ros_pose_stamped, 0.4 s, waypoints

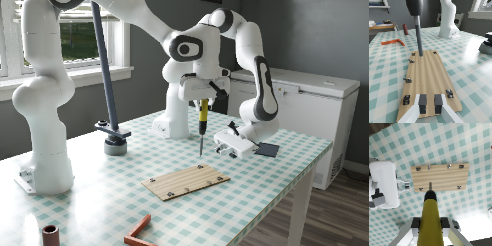R 425 23 289, 2 0 -100, -35 -94 -1, 29. L 447 132 94, -40 -87 -29, -91 42 -1, 12. Camera 1085 -1031 635, -55 78 -31, 81 59 5
right_pose: {position: {x: 0.4249, y: 0.0235, z: 0.2889}, orientation: {x: -0.984, y: 0.177, z: -0.008, w: 0.004}}
right_gripper: {position: 0.0294}
left_pose: {position: {x: 0.4468, y: 0.1316, z: 0.0937}, orientation: {x: 0.432, y: -0.677, z: 0.324, w: 0.500}}
left_gripper: {position: 0.0117}

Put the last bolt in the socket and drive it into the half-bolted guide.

right_pose: {position: {x: 0.4219, y: -0.0762, z: 0.2647}, orientation: {x: -0.997, y: 0.082, z: -0.007, w: 0.000}}
right_gripper: {position: 0.0000}
left_pose: {position: {x: 0.4296, y: 0.0927, z: 0.0650}, orientation: {x: 0.486, y: -0.726, z: 0.269, w: 0.405}}
left_gripper: {position: 0.0167}
